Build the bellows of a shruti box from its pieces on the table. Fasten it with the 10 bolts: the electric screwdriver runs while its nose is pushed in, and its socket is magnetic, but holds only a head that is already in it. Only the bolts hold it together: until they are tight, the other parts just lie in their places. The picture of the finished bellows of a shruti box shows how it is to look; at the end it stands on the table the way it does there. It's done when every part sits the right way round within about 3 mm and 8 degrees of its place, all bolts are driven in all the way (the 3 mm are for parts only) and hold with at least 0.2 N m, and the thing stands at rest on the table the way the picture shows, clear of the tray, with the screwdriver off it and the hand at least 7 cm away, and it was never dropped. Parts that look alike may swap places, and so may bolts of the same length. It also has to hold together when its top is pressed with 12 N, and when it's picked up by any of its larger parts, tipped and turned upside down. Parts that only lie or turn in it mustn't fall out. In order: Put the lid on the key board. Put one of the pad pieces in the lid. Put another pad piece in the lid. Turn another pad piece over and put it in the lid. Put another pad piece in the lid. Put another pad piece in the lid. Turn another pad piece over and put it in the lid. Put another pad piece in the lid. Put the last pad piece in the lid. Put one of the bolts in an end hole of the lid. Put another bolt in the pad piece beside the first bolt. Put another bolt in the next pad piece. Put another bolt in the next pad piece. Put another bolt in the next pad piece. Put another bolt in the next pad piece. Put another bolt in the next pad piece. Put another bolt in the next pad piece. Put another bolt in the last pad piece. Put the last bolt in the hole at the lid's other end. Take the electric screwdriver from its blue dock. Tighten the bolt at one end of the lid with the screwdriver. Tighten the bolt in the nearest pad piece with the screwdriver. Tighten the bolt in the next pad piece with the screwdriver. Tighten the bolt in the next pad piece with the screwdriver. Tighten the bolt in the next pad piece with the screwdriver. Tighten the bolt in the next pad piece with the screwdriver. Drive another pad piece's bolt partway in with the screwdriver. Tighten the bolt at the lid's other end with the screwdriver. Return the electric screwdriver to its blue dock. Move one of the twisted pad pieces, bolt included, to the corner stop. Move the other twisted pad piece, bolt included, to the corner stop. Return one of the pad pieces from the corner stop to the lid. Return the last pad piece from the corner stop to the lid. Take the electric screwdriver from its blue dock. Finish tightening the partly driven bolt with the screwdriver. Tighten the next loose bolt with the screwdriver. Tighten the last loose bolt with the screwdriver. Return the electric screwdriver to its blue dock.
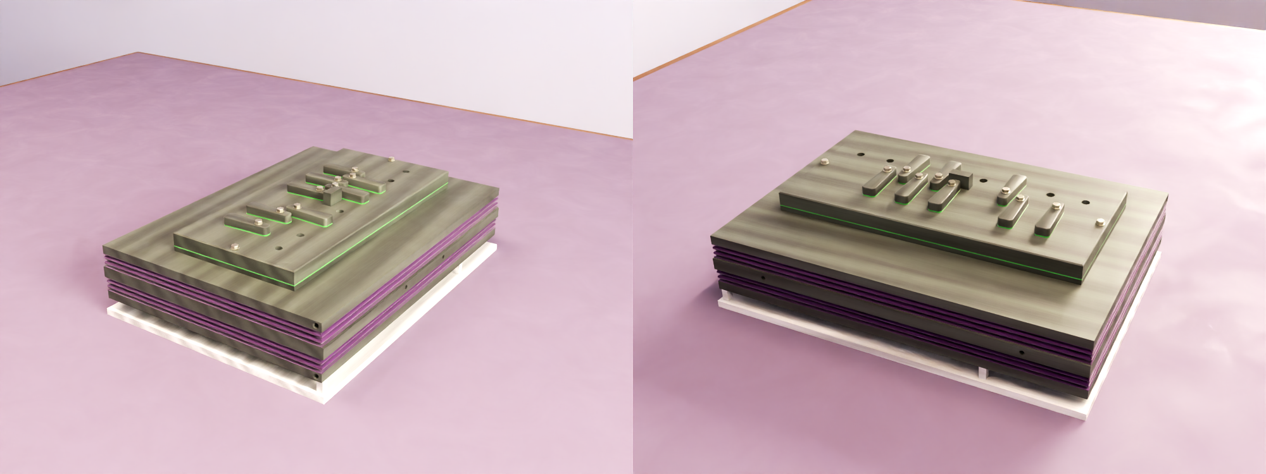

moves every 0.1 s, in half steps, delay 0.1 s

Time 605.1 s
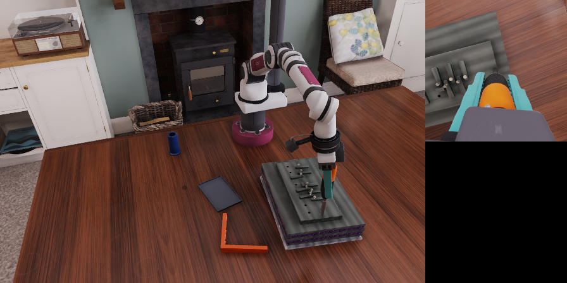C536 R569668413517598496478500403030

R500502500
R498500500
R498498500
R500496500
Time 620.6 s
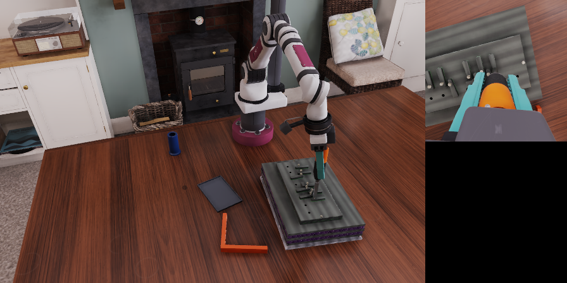C536 R568666430517598496478500403030

hold
hold
hold
hold
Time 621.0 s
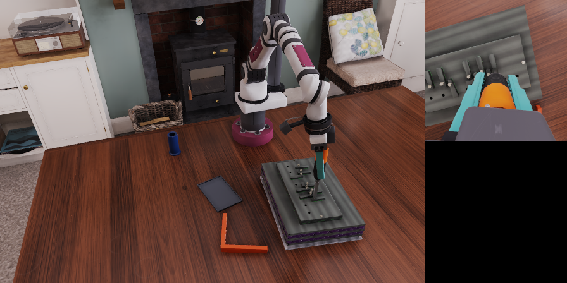C536 R568666430517598496478500403030

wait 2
R500502500
R500504500
R500508500
R500512500
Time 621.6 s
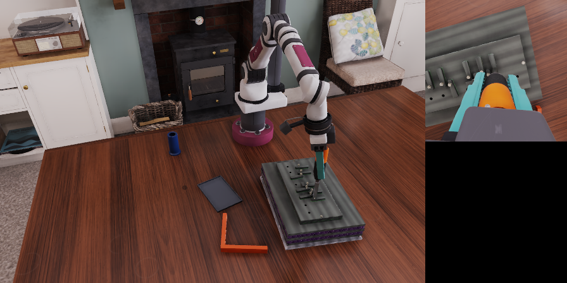C536 R568666429517598496478500403030

R500512500
R500512500
hold
R500510502
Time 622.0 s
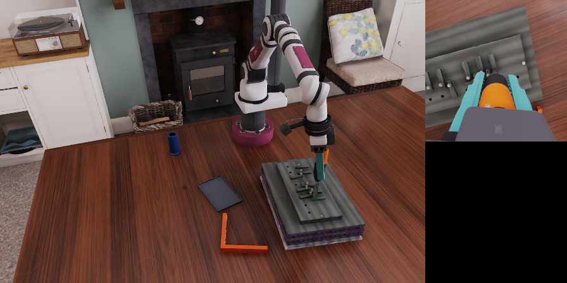C536 R568667429517598496478500403030

hold
hold
hold
R498510500
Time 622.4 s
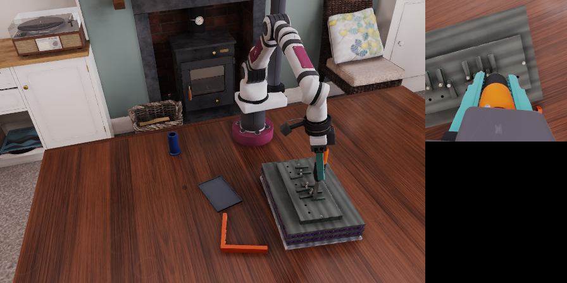C536 R568667430517598496478500403030

R500510500
R500512500
hold
hold
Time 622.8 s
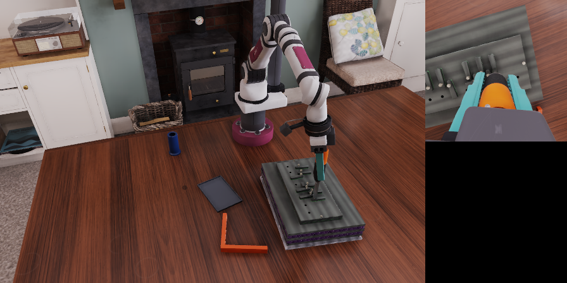C536 R568667429517598496478500403030

hold
R502510500
hold
R500510502
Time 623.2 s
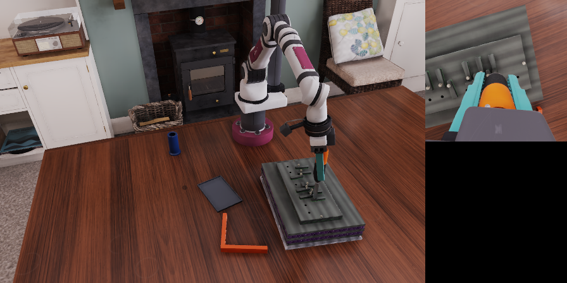C536 R568667429517599496478500403030

hold
hold
hold
hold
